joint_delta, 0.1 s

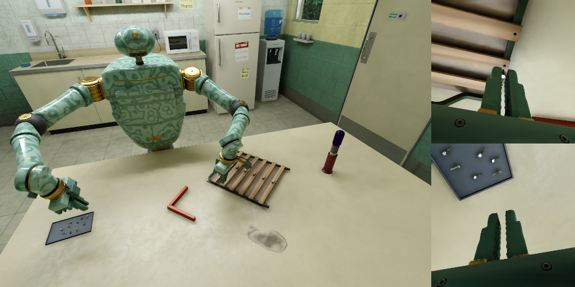R joints 93 39 -93 64 -105 103 80, 570 -267 90, -22 27 -94, -97 -4 22, 9. L joints 72 42 -64 78 117 -116 -68, 545 279 53, -14 -12 -98, 67 -75 -1, 6. Torso joints 257. Base. Camera 1193 99 692, -81 19 -55, 25 97 -3

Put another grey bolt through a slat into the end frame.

R502526493535437466702501 L500501500501500500501499 B500500500
